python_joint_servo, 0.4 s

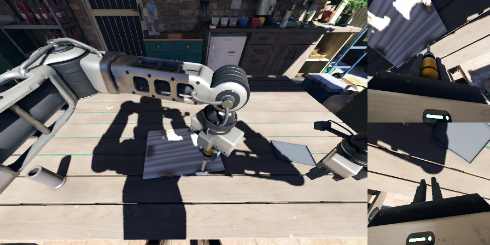R joints 90 101 -103 129 -98 80 -1, 270 -399 92, 0 0 -100, 50 -87 0, 14. L joints 93 2 -91 106 -88 89 60, 303 -67 156, 0 1 -100, -68 -73 -1, 32. Torso joints 364. Base. Head 1 47. Camera 120 1 477, 68 1 -73, 2 -100 0
right.servo_j([1.577, 1.768, -1.800, 2.258, -1.719, 1.399, -0.019])
right.gripper.move(0.014)
left.servo_j([1.616, 0.042, -1.581, 1.845, -1.534, 1.560, 1.046])
left.gripper.move(0.032)
torso.move(0.364)
base.move(0.000, 0.000, 0.000)
head.move(0.016, 0.821)

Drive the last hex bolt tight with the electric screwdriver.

right.servo_j([1.577, 1.768, -1.801, 2.259, -1.720, 1.398, -0.019])
left.servo_j([1.634, 0.068, -1.558, 1.874, -1.510, 1.577, 1.050])
left.gripper.move(0.020)
head.move(0.016, 0.819)
